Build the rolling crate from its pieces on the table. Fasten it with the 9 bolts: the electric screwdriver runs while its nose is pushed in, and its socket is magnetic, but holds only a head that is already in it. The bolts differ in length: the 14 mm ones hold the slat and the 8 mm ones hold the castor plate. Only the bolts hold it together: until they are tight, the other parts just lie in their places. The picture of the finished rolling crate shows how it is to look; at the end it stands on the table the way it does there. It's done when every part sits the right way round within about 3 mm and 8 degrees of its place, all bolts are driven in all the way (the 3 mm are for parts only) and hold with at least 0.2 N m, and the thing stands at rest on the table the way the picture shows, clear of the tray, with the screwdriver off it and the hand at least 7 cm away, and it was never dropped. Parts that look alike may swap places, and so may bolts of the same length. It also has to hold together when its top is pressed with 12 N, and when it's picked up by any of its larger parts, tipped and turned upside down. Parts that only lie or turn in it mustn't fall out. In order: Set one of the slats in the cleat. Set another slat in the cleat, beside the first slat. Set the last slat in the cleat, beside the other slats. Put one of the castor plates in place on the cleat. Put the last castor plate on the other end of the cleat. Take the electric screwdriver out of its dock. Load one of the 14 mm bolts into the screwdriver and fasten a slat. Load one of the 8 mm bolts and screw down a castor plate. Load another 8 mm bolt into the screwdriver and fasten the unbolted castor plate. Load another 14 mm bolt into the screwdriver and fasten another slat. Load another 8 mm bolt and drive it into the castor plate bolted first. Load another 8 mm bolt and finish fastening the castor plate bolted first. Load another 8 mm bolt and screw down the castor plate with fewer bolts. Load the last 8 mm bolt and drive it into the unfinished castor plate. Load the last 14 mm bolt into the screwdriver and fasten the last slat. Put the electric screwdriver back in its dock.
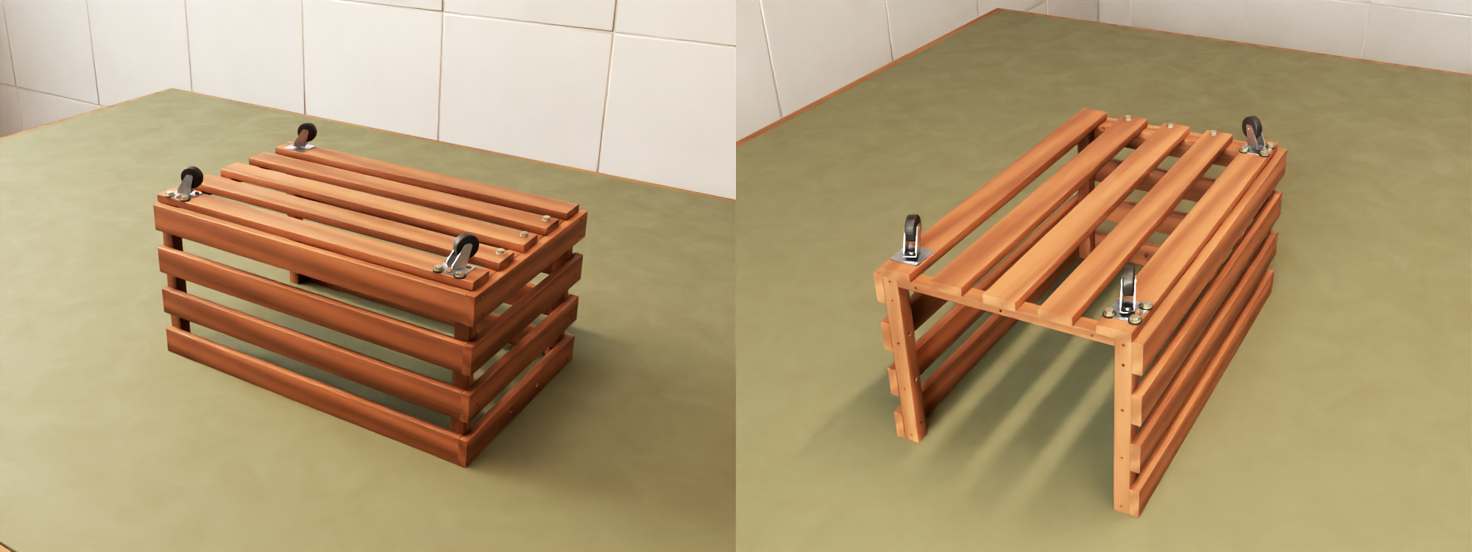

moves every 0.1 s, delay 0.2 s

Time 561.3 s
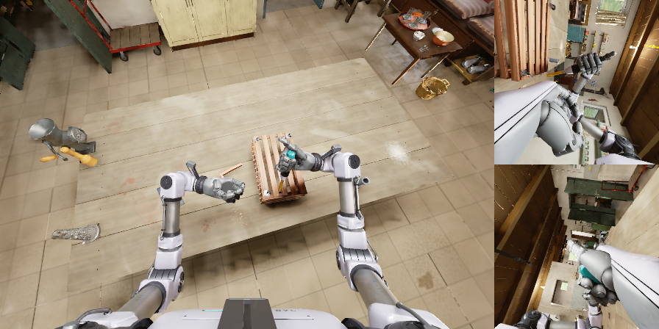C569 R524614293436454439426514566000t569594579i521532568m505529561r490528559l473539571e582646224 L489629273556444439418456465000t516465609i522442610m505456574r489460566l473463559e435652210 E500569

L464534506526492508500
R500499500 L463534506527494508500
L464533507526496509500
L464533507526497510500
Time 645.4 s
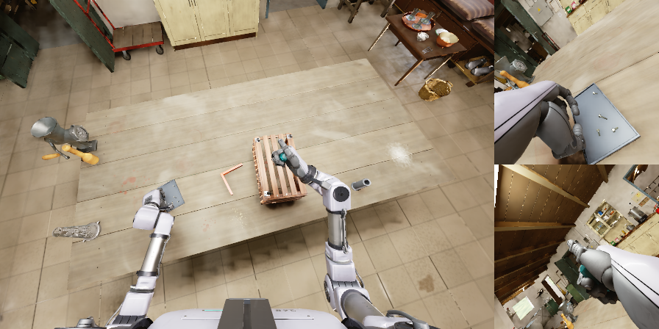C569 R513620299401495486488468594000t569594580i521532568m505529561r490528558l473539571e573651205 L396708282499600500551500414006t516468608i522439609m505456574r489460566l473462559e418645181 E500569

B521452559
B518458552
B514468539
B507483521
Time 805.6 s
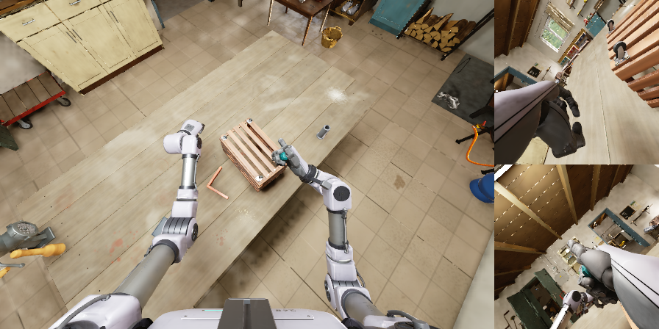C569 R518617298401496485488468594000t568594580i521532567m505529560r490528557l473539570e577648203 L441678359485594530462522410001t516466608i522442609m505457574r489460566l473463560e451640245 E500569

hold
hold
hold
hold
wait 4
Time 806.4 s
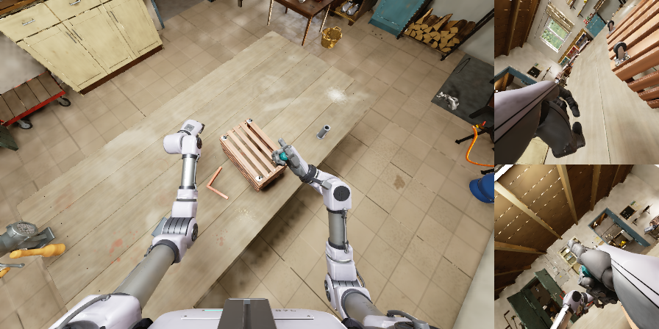C569 R518617298401496485487468594000t568594580i521532567m505529560r490528557l473539570e577648203 L441678359485594530462522410001t516466608i522442609m505457574r489460566l473463560e451640245 E500569

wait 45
L500500497500501500500
L499501490499503500500
L496503479497507500500
L493505467495510499500
L492506457494513499500
L492507450493515499500
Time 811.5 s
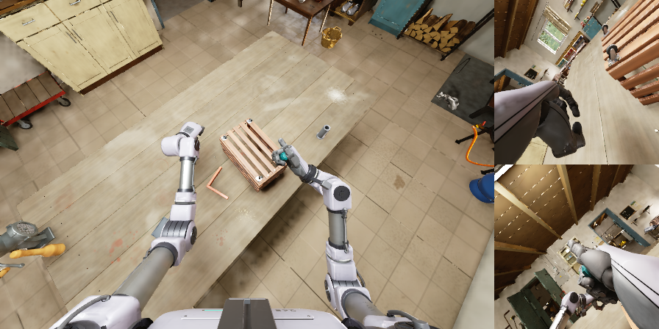C569 R518617298401496485487468594000t568594580i521532567m505529560r490528557l473539570e577648203 L441679354486595529457520412001t516466608i522442609m505457574r489460566l473463560e449641241 E500569

L491506447492516499500
L490506447492517499500
L490507447492517498500
L490508446492517498500
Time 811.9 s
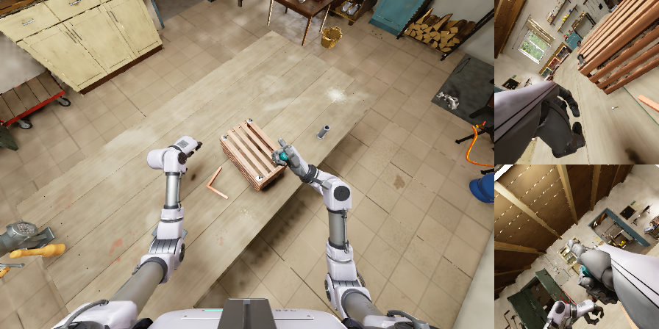C569 R518617298401496485487468594000t568594580i521532567m505529560r490528557l473539570e578648204 L438682334492597522440513421001t516466608i522442609m505457574r489460566l473463560e438646227 E500569

L491509448492516498500
L491511446492516499500
L491513447492516499500
L491514447492517498500
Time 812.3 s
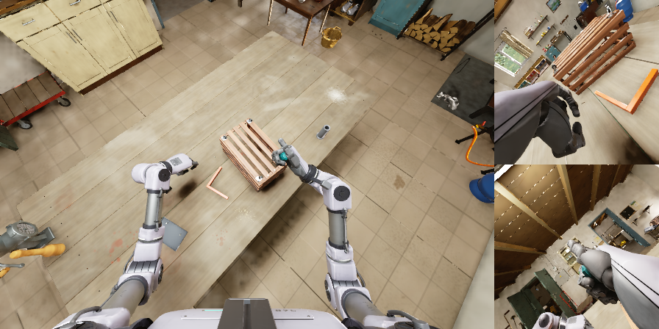C569 R518617298401496485487468594000t568594580i521532567m505529560r490528557l473539570e578648204 L434685311498599512423506437001t516466608i522442609m505457574r489460566l473463560e423646212 E500569

L491515448492516498500
L491516448492516499500
L492517449492516499500
L493518449492516498500
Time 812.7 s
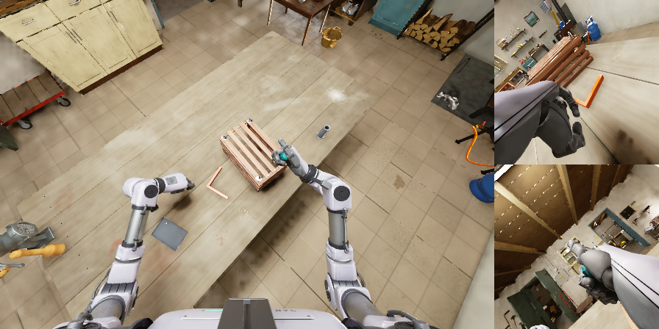C569 R518617298401496485487468594000t568594580i521532567m505529560r490528557l473539570e578648204 L431691288501600502410501456001t516466608i522442609m505457574r489460566l473463560e410641199 E500569

L493517450493515499500
L492517450493515499500
L492517452493515499500
L492518456493514499500
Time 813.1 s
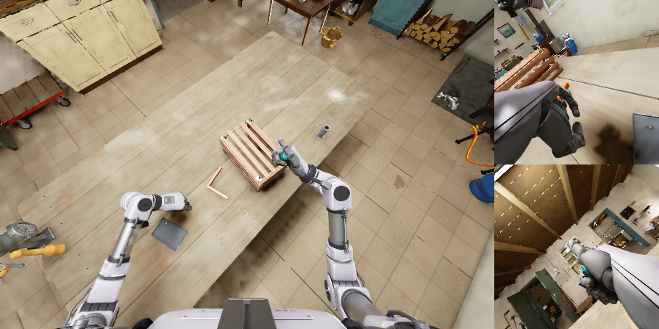C569 R518617298401496485487468594000t568594580i521532567m505529560r490528557l473539570e578648204 L428698265501600491402499478001t516466608i522442609m505457574r489460566l473463560e402635189 E500569

L494517464494512499500
L497514478496508499500
L499511490497505500500
L500507499
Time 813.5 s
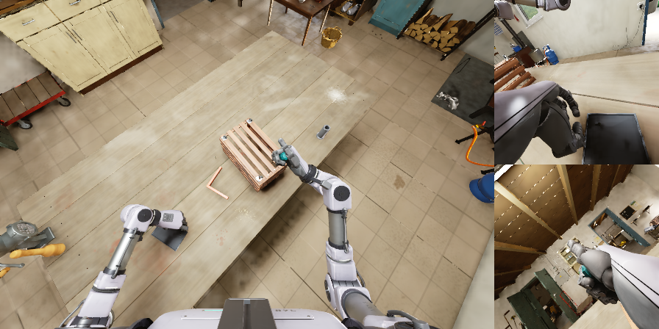C569 R518617298401496485487468594000t568594580i521532567m505529560r490528557l473539570e577648204 L425705246500598482400500499001t516466608i522442609m505457574r489460566l473463560e401633182 E500569

L500504503
hold
hold
hold
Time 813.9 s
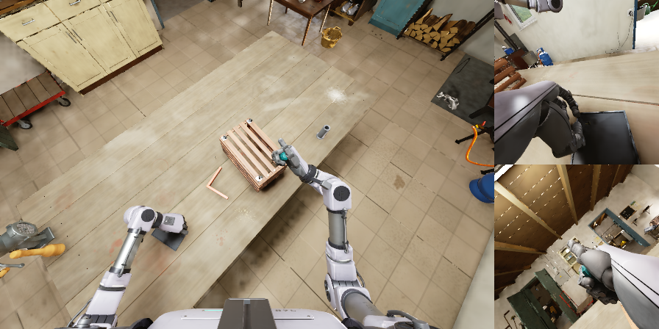C569 R518617298401496485487468594000t568594580i521532567m505529560r490528557l473539570e577648203 L424709244499598480400500503001t516466608i522442609m505457574r489460566l473463560e404635183 E500569

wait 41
L500501500500501500500
L501502498500504500500
L501503496500507500500
L501504496500508500500
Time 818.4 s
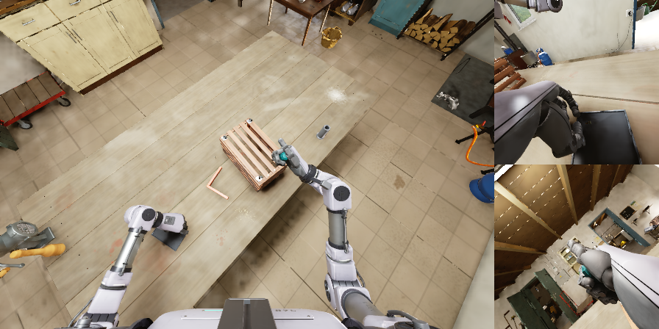C569 R518617298401496485487468594000t568594580i521532567m505529560r490528557l473539570e577648203 L424709244499598479400500504001t516466608i522442609m505457574r489460566l473463560e405635183 E500569

L501504496500508500500
L501504497500507500500
L500504497500507500500
L500505497499507500500
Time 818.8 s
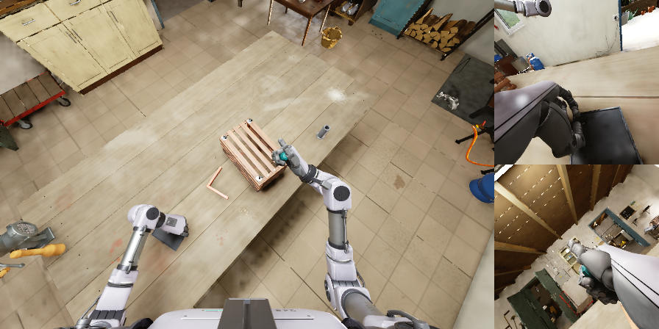C569 R518617298401496485487468594000t568594580i521532567m505529560r490528557l473539570e577648203 L425711242497598480401500516001t516466608i522442609m505457574r489460566l473463560e408638184 E500569

L500505498499505500500
L500506499500504500500
L500505499
L500504500
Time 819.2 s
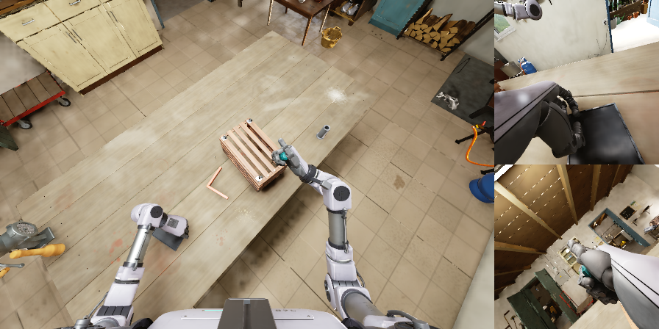C569 R518617298401496485487468594000t568594580i521532567m505529560r490528557l473539570e577648203 L425713241495598480403500524001t516466608i522442609m505457574r489460566l473463560e412640185 E500569

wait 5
Li500500501
hold
L500501500
hold
hold
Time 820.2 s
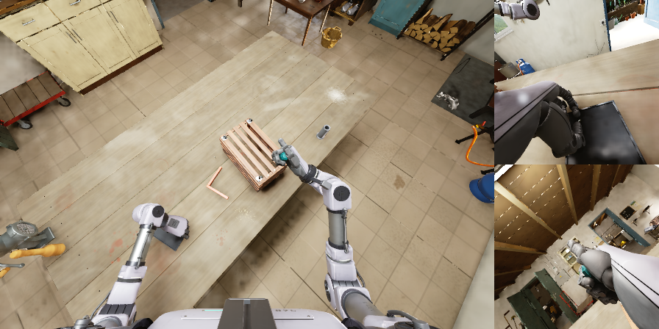C569 R518617298401496485487468594000t568594580i521532567m505529560r490528557l473539570e577648203 L425714241495598480403500525001t516466608i522443610m505457574r489460566l473463560e413641186 E500569

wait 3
Lt500497500i500503500
Lt500495500i500505500
hold
Lt500496500i500505500
Lt500497500
Lt500497500
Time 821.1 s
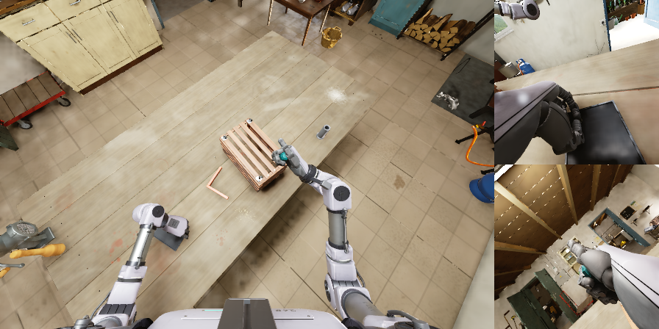C569 R518617298401496485487468594000t568594580i521532567m505529560r490528557l473539570e577648203 L425714241495598480403500525000t516461608i521447610m505457574r489460566l473463560e413641186 E500569

Lt500500499i500501499
Lt500499499i500502498m500500498r500499498l500499498
Lt500498499i500504498m500500497r500500497l500500498
L500501500i500503499m500500497r500500497l500500497
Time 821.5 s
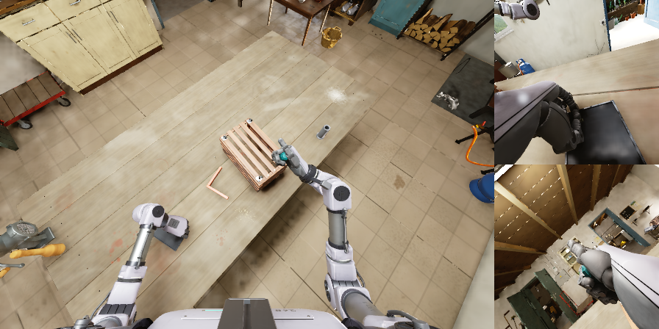C569 R518617298401496485487468594000t568594580i521532567m505529560r490528557l473539570e577648203 L425714241495598480403500525000t516460608i521449610m505457574r489460566l473463560e413641186 E500569

Lm500500497r500500497l500500498
Lr500499498
Ll500499499
Li500503498m500500499
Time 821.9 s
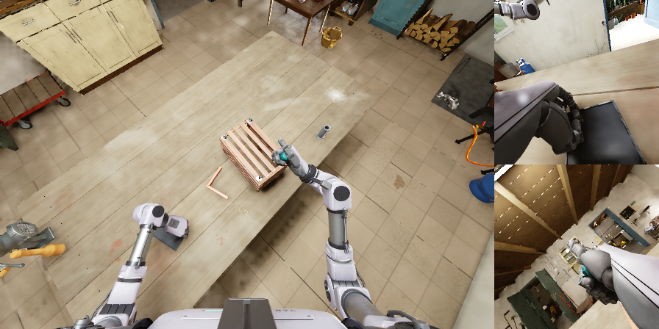C569 R518617298401496485487468594000t568594580i521532567m505529560r490528557l473539570e577648203 L425714241495598480403500525000t515460608i521449610m505456570r489460562l473462557e413641186 E500569

L500500500
hold
hold
hold
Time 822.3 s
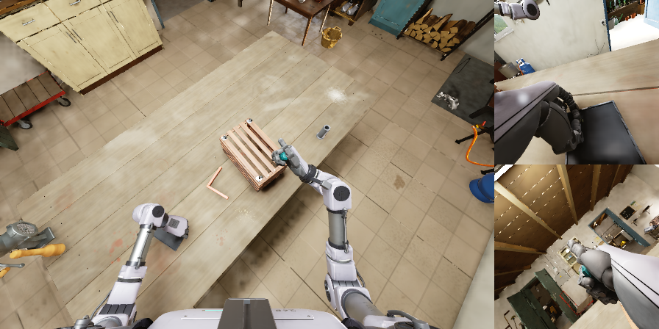C569 R518617298401496485487468594000t568594580i521532567m505529560r490528557l473539570e577648203 L425714241495598480403500525000t515460608i521449610m505456569r489459561l473462556e413641186 E500569

hold
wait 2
Lt501498499
hold
Ll500500499
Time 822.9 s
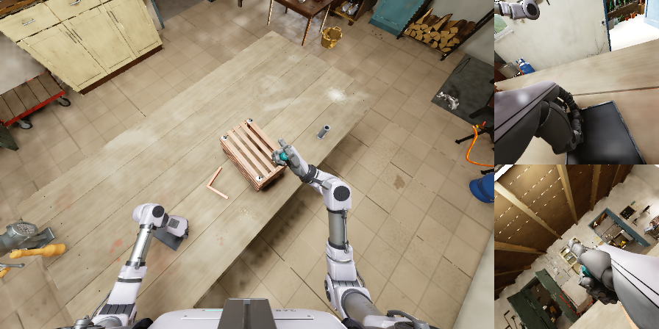C569 R518617298401496485487468594000t568594580i521532567m505529560r490528557l473539570e577648203 L425714241495598480403500525000t515460608i521449610m505456569r489459561l473462556e413641186 E500569

L500498500m500500499r500500499
L500496500
L500494500
L500492500
